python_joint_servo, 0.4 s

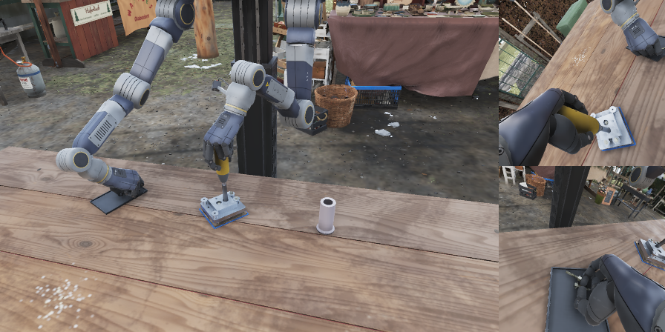R joints 19 52 -35 21 45 -105 -131, 455 -272 -3, -20 -16 -97, -62 79 0, 0, tips 18 40 105, 20 55 106, 7 45 63, -11 43 56, -22 42 51. L joints -1 21 -20 106 10 -91 -6, 469 58 170, -3 5 -100, -87 50 5, 27, tips 16 -25 124, 24 -67 125, 6 -67 125, -11 -43 56, -22 -42 51. Torso joints 621. Base. Camera 1216 359 662, -81 -24 -54, -26 96 -4
right.servo_j([0.333, 0.906, -0.604, 0.359, 0.791, -1.836, -2.282])
right.gripper.move(0.000)
right.move_thumb(0.018, 0.040, 0.105)
right.move_index(0.020, 0.055, 0.106)
right.move_middle(0.007, 0.045, 0.063)
right.move_ring(-0.011, 0.043, 0.056)
right.move_little(-0.022, 0.042, 0.051)
left.servo_j([-0.014, 0.368, -0.341, 1.845, 0.183, -1.593, -0.104])
left.gripper.move(0.027)
left.move_thumb(0.016, -0.025, 0.124)
left.move_index(0.024, -0.067, 0.125)
left.move_middle(0.006, -0.067, 0.125)
left.move_ring(-0.011, -0.043, 0.056)
left.move_little(-0.022, -0.042, 0.051)
torso.move(0.621)
base.move(0.000, 0.000, 0.000)

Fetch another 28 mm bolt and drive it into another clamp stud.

right.servo_j([0.332, 0.906, -0.604, 0.355, 0.790, -1.832, -2.284])
right.move_thumb(0.018, 0.044, 0.103)
right.move_index(0.020, 0.051, 0.105)
right.move_middle(0.007, 0.044, 0.063)
right.move_ring(-0.011, 0.043, 0.055)
right.move_little(-0.022, 0.041, 0.051)
left.servo_j([-0.017, 0.378, -0.340, 1.849, 0.187, -1.608, -0.098])
left.gripper.move(0.012)
left.move_thumb(0.019, -0.056, 0.113)
left.move_index(0.022, -0.052, 0.121)
left.move_middle(0.006, -0.056, 0.121)
left.move_little(-0.021, -0.041, 0.051)
